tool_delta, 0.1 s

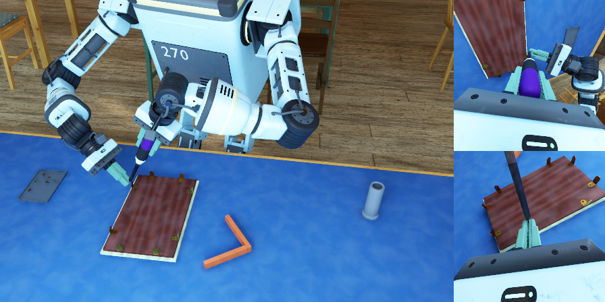R -296 808 971, 68 66 -32, -42 -1 -91, 2. L -214 658 933, -42 89 20, -81 -46 36, 32. Base. Camera 878, 0 59 81, 100 0 0

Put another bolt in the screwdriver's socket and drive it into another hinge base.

R500500500500500500499 L499500503499501476468
